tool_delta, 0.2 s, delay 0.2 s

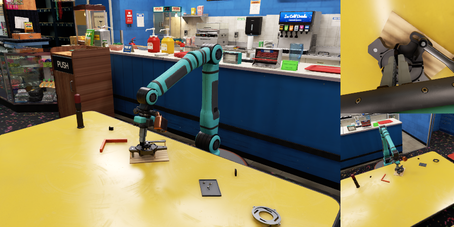R -143 575 1261, -12 98 -17, 59 21 78, 6. Base. Camera 1424, 0 33 95, 100 0 0

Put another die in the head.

R500501501494500501494 B500500500
